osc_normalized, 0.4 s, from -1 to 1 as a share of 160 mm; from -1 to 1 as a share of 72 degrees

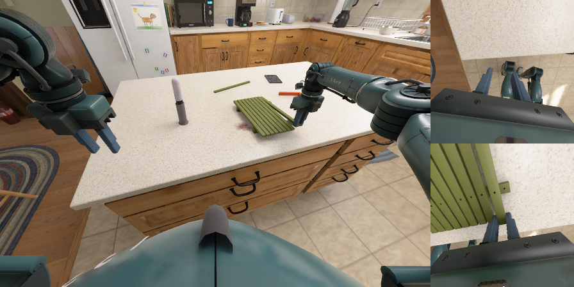R 620 -364 50, -6 -2 -100, 32 -95 0, 17. L 345 264 187, 1 0 -100, 0 -100 0, 40. Base. Head 0 45. Camera 111 0 433, 71 0 -71, 0 -100 0

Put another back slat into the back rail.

[0.011, -0.036, -0.056, 0.009, -0.022, 0.025, 1.00, 0.000, 0.000, 0.000, 0.000, 0.000, 0.000, 0.28, 0.000, 0.000, 0.000, 0.000, 0.000]
